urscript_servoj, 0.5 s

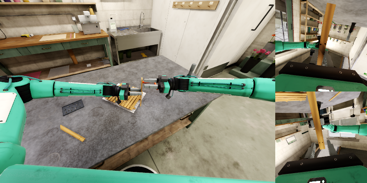R joints 98 46 -115 107 30 36 54, 554 -24 274, 0 100 0, -100 0 0, 40. L joints 89 43 -114 104 30 35 47, 554 11 203, 0 -100 -1, 100 0 0, 21. Torso joints 570. Base. Camera 138 5 605, 72 4 -69, 5 -100 0
servoj([1.7086, 0.7991, -2.0017, 1.8691, 0.5284, 0.6223, 0.9436]) # right
rq_move(162) # right
servoj([1.5596, 0.7480, -1.9926, 1.8092, 0.5302, 0.6183, 0.8126]) # left
rq_move(207) # left
set_torso([0.570])
set_base([0.000, 0.000, 0.0000])

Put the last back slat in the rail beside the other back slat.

servoj([1.7019, 0.7897, -1.9903, 1.8719, 0.5354, 0.6078, 0.9378]) # right
servoj([1.5606, 0.7485, -1.9925, 1.8100, 0.5304, 0.6182, 0.8134]) # left
rq_move(255) # left
set_base([0.000, 0.000, 0.0002])
